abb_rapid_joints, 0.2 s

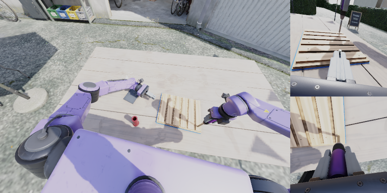R joints 159 74 8 135 67 83 21, 354 -304 927, 0 0 -100, 7 -100 0, 30. L joints 63 27 76 55 22 -89 82, 483 32 835, -34 -93 -12, -94 34 0, 2. Torso joints 767. Base. Camera 115 16 1466, 49 11 -86, 22 -97 0
T_ROB_R: MoveAbsJ [158.6,74.4,8.5,135.3,66.7,83.3,21.1], vmax, fine, tool0;
T_ROB_R: g_MoveTo 30.2;
T_ROB_L: MoveAbsJ [63.5,26.7,75.6,54.9,22.1,-89.5,82.2], vmax, fine, tool0;
T_ROB_L: g_MoveTo 1.8;
Set_torso [766.9];
Set_base [0.0,0.0,0.0];

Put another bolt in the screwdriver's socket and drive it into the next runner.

T_ROB_R: MoveAbsJ [157.5,74.3,8.6,135.0,66.4,82.5,21.4], vmax, fine, tool0;
T_ROB_R: g_MoveTo 20.8;
T_ROB_L: MoveAbsJ [63.5,26.5,75.6,54.6,22.1,-89.6,82.4], vmax, fine, tool0;
T_ROB_L: g_MoveTo 0.0;
